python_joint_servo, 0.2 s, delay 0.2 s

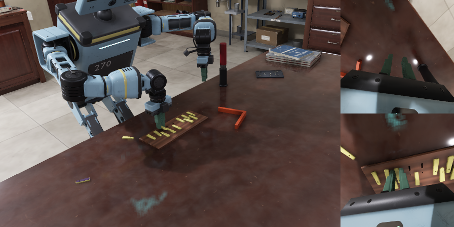R joints 113 20 -94 90 -97 83 68, 523 -62 37, 0 0 -100, -3 100 0, 12. L joints 114 67 -86 120 -93 89 -97, 440 318 103, 0 0 -100, -50 87 -1, 26. Torso joints 358. Base. Camera 1441 -793 731, -66 57 -48, 68 72 -8
right.servo_j([1.971, 0.349, -1.644, 1.564, -1.693, 1.455, 1.195])
right.gripper.move(0.012)
left.servo_j([1.995, 1.164, -1.504, 2.091, -1.626, 1.560, -1.695])
left.gripper.move(0.026)
torso.move(0.358)
base.move(0.000, 0.000, 0.000)

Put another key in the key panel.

right.servo_j([1.966, 0.351, -1.646, 1.560, -1.698, 1.450, 1.190])
right.gripper.move(0.000)
